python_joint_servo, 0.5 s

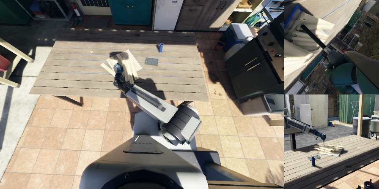R joints -50 65 48 -104 -41 26, 580 374 155, 88 -46 -13, 45 89 -12, 0, tips 34 66 101, 19 32 74, 5 29 74, -8 26 70, -20 27 71. Torso joints 690. Base. Camera 10 175 884, 36 1 -93, 3 -100 0
arm.servo_j([-0.873, 1.140, 0.048, -1.810, -0.721, 0.446])
arm.gripper.move(0.000)
arm.move_thumb(0.034, 0.066, 0.101)
arm.move_index(0.019, 0.032, 0.074)
arm.move_middle(0.005, 0.029, 0.074)
arm.move_ring(-0.008, 0.026, 0.070)
arm.move_little(-0.020, 0.027, 0.071)
torso.move(0.690)
base.move(0.000, 0.000, 0.000)

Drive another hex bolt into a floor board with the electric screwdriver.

arm.servo_j([-0.871, 1.144, 0.047, -1.798, -0.715, 0.442])
arm.move_thumb(0.032, 0.069, 0.100)
arm.move_index(0.019, 0.032, 0.073)
arm.move_middle(0.005, 0.029, 0.073)
arm.move_ring(-0.009, 0.029, 0.054)
arm.move_little(-0.018, 0.027, 0.046)
